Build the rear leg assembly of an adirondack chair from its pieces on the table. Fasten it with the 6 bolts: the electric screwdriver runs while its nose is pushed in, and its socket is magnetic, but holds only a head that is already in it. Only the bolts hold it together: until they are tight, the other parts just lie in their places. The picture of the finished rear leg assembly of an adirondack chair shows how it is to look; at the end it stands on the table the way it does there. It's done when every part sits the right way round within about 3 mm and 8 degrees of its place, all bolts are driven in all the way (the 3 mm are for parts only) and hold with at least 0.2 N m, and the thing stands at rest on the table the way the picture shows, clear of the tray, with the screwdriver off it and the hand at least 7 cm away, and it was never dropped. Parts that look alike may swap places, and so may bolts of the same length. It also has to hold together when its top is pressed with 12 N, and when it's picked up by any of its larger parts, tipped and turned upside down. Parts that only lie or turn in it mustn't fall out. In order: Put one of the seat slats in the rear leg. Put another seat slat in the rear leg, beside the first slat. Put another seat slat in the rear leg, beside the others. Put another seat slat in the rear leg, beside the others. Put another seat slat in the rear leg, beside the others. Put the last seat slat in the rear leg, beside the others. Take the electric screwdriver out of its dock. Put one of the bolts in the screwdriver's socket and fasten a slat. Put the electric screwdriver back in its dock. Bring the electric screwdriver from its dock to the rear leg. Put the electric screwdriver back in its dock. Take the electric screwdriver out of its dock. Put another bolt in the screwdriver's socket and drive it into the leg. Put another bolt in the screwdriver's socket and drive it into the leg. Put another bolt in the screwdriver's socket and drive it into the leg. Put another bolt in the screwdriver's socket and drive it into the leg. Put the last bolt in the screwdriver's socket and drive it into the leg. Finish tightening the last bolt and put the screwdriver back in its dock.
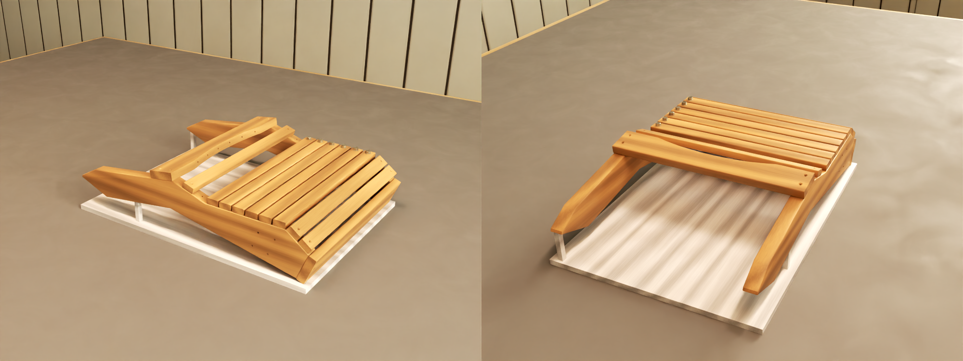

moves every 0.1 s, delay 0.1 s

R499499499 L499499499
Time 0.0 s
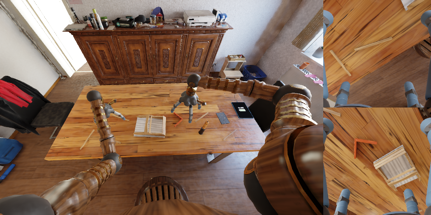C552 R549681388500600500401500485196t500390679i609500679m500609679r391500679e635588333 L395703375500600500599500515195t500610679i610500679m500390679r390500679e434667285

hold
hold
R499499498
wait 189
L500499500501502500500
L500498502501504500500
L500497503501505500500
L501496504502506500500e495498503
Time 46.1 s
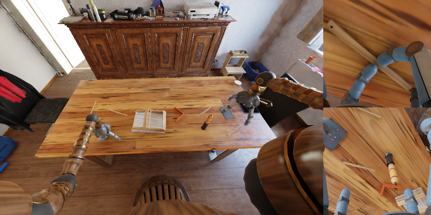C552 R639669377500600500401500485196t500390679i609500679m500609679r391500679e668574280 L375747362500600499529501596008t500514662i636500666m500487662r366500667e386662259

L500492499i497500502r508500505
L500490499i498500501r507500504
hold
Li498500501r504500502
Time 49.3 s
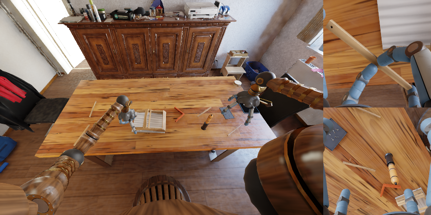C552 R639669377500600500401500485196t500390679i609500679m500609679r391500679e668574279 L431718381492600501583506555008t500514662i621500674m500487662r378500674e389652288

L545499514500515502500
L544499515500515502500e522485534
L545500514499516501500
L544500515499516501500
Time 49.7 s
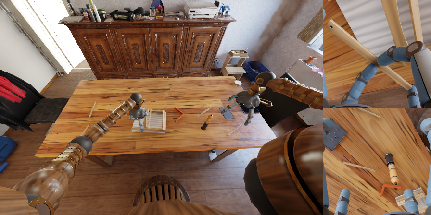C552 R639669377500600500401500485196t500390679i609500679m500609679r391500679e668574279 L451717389489599502594510534008t500514662i621500674m500487662r379500674e397646302

L543503515500516501500e531485530
L541505514500515501500
L536506512500513501500
L530506510500511501500e528489519
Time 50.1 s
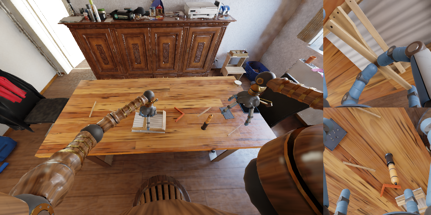C552 R639669376500600500401500485196t500390679i609500679m500609679r391500679e668573279 L470719396486599502599513510008t500514662i621500674m500487662r379500674e411640315

L520505507500507500500
L511503504501504500500
L504501501501502500500
hold
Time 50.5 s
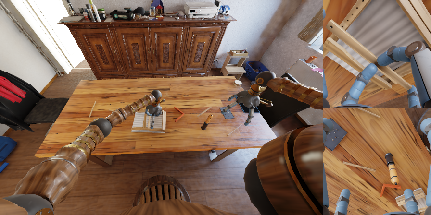C552 R639669376500600500401500485196t500390679i609500679m500609679r391500679e667573279 L480721399485599503599515498008t500514662i621500674m500487662r379500674e420636321

hold
hold
hold
hold
hold
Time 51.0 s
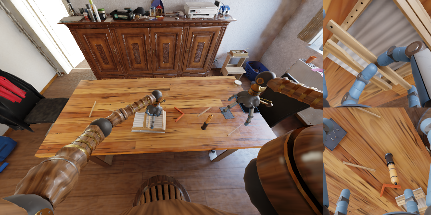C552 R639669376500600500401500485196t500390679i609500679m500609679r391500679e668573279 L481722400485599504599515497008t500514662i621500674m500487662r379500674e420636321

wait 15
Lt500497498
Lm500503499
hold
hold
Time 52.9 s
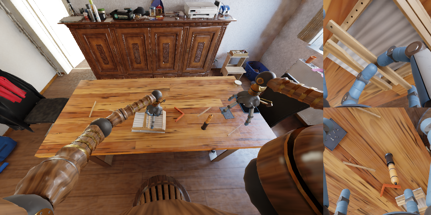C552 R639669376500600500401500485196t500390679i609500679m500609679r391500679e668573279 L481722400485599504599515497008t500514662i621500674m500486663r379500675e420636321

L498501498m500504497
L497504497m500505497
L497508496
L497511496
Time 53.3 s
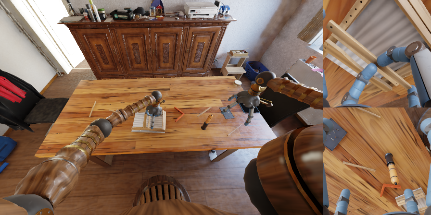C552 R639669376500600500401500485196t500390679i609500679m500609679r391500679e668573279 L480723399485599504599515497008t500513662i621500674m500486663r379500675e420637321

L497512497
L498511498
L499508498
L499504498t500498499
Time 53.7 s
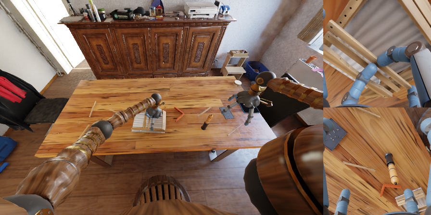C552 R639669376500600500401500485196t500390679i609500679m500609679r391500679e668573279 L480729398485599504599515497008t500513662i621500674m500486663r379500675e421639319

L499501498
hold
L499499499t500497498
hold
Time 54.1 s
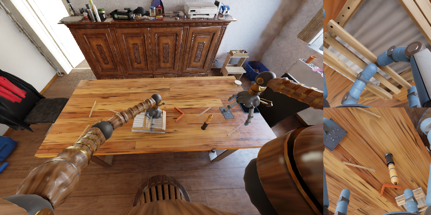C552 R639669376500600500401500485196t500390679i609500679m500609679r391500679e668573279 L480730398485599504599515497008t500514662i621500674m500487663r379500675e421639319

hold
hold
Lm500505496
hold
hold
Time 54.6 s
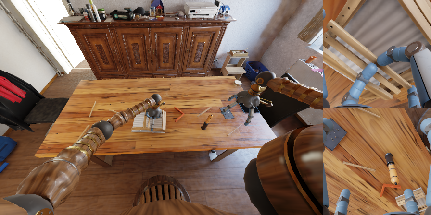C552 R639669376500600500401500485196t500390679i609500679m500609679r391500679e668573279 L480729398485599504599515497008t500514662i621500674m500487663r379500675e421639319

hold
hold
hold
L499501499e504495504
L499502499
